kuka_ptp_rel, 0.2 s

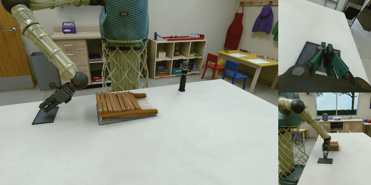R joints 84 38 47 98 51 95 -22, 682 -413 52, 12 -80 -59, -99 -14 0, 6. Torso joints 811. Base. Camera 1463 4 517, -89 8 -45, 8 100 2

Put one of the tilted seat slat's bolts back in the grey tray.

PTP_REL {A1 -0.44, A2 -0.31, A3 -0.07, A4 -0.56, A5 -0.07, A6 -0.32, A7 0.14}
GRIP(0.4)
